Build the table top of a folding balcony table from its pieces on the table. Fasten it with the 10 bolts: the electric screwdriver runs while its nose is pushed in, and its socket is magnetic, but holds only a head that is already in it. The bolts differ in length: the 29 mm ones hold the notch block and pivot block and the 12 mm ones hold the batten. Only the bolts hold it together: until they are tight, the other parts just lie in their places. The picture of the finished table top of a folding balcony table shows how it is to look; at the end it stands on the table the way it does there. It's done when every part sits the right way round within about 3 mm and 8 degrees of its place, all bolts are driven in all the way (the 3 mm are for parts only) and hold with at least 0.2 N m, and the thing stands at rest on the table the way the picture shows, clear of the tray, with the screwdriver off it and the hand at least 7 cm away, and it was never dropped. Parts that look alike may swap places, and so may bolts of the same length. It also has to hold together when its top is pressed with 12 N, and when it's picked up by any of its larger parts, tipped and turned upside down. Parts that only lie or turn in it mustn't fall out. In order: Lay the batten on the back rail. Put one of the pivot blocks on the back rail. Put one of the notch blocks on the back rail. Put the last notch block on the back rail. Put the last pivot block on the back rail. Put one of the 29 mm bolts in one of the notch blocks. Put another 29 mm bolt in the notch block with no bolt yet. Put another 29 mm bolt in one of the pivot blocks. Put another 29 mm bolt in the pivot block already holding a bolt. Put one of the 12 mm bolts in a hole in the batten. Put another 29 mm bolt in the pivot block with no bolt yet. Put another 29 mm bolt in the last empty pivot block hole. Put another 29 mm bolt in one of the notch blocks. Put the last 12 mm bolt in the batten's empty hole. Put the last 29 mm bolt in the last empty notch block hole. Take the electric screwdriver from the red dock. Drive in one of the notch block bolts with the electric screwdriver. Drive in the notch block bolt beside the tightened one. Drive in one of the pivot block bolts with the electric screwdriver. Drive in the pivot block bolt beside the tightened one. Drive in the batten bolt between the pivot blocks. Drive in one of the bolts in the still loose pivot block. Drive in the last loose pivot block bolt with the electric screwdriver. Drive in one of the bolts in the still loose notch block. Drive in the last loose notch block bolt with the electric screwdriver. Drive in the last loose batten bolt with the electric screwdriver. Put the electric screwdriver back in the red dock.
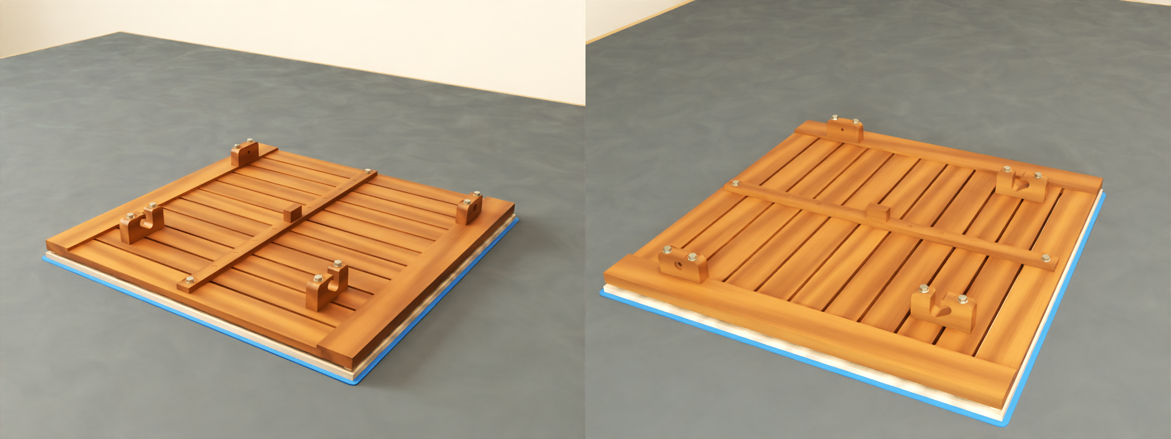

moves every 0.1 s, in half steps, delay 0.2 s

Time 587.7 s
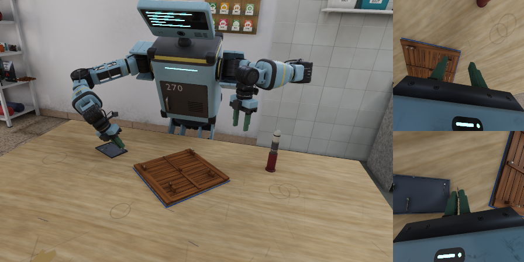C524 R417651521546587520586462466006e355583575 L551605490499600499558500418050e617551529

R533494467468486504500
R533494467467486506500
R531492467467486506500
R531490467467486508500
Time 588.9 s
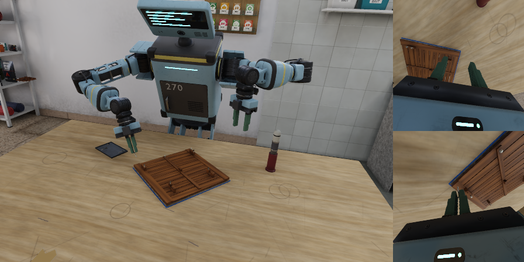C524 R437645499530590468595476520006e361583565 L551605490499600499558500418050e617551529

R530490472473488515500
R527496477477488514500
R522504482483492513500
R514510488487496507500
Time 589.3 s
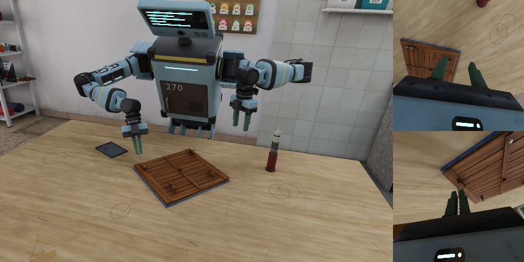C524 R443643493522585452594493532006e365585560 L551605490499600499558500418050e617551529

R505516495
R498514500
hold
hold
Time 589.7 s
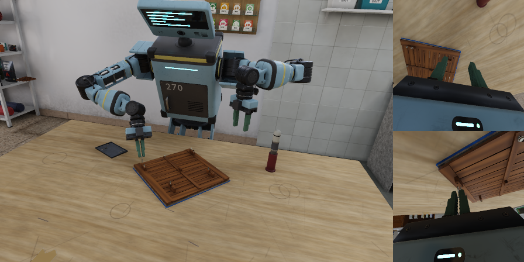C524 R446646491520582447594500535006e368588557 L551605490499600499558500418050e617551529

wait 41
R500502500
R500504502
R500504502
R500504502
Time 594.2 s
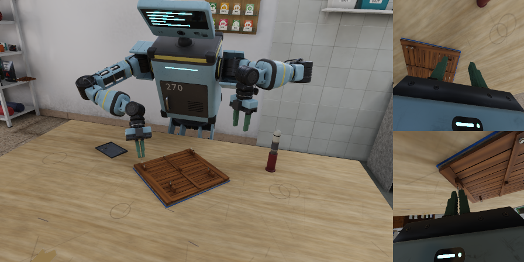C524 R446646491520582447594500535006e368588558 L551605490499600499558500418050e617551529

R500504500
R502504500
hold
R501502498
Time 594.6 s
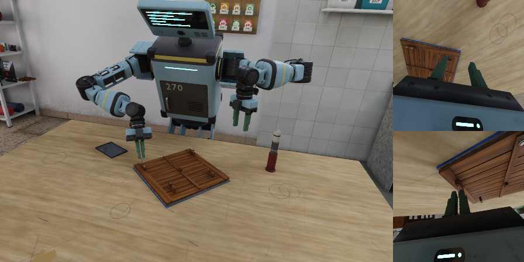C524 R446647491520582447594500535006e368588558 L551605490499600499558500418050e617551529

R500502498
R500502500
R500502500
R500502500
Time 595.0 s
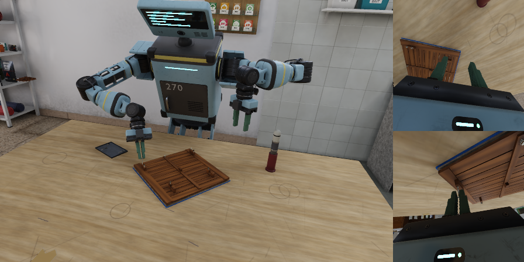C524 R446648491520582447594500535006e369589558 L551605490499600499558500418050e617551529

R500502500
R500502500
R500504500
R500506500
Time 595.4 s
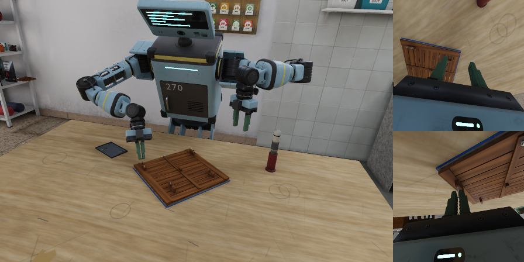C524 R446648491520582447594500535006e369589558 L551605490499600499558500418050e617551529

R500508500
R498508500
R498508500
R498508500
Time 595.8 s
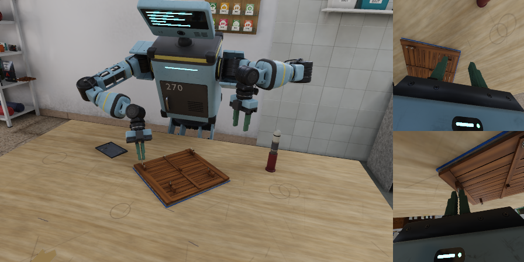C524 R446649491520582447594500535006e369589558 L551605490499600499558500418050e617551529

R500508500
R500510500
R500508500
R500506500
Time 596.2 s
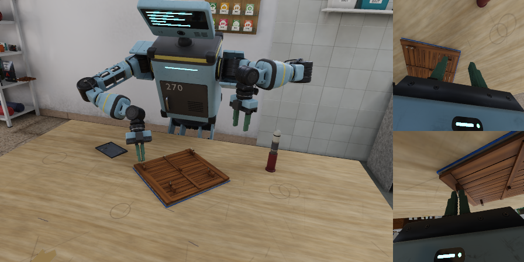C524 R445651491520582447594500535006e369590558 L551605490499600499558500418050e617551529

R502504500
hold
R500502500
R500504500
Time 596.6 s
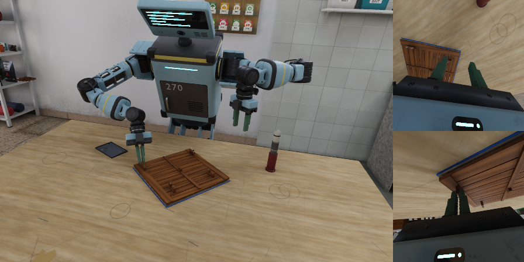C524 R446653491520582447594500535006e369591558 L551605490499600499558500418050e617551529

hold
R500502500
hold
R500504500
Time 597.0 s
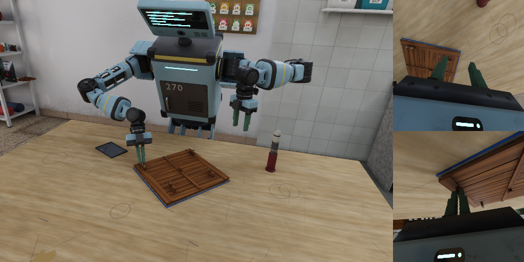C524 R446653491520582447594500535006e369591558 L551605490499600499558500418050e617551529

hold
R499506502
R500500500
hold
hold
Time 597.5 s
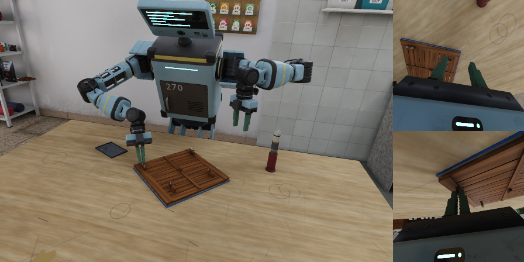C524 R446653491520582446594500535006e369592558 L551605490499600499558500418050e617551529

hold
hold
hold
hold
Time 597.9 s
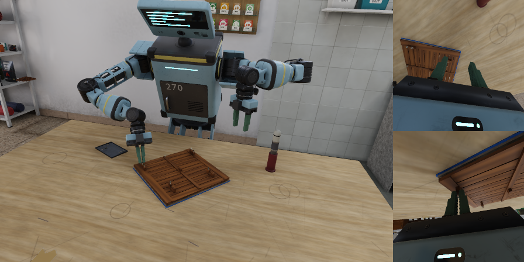C524 R446653491520582447594500535006e369592558 L551605490499600499558500418050e617551529

hold
hold
hold
hold
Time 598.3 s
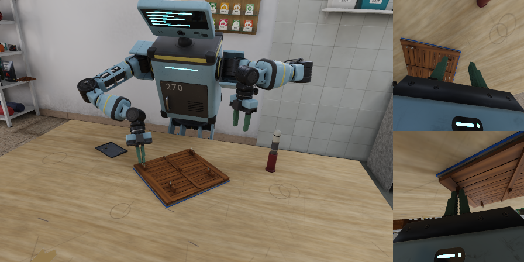C524 R446653491520582447594500535006e369591558 L551605490499600499558500418050e617551529

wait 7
R500498502
R500496502
hold
R500500498
hold
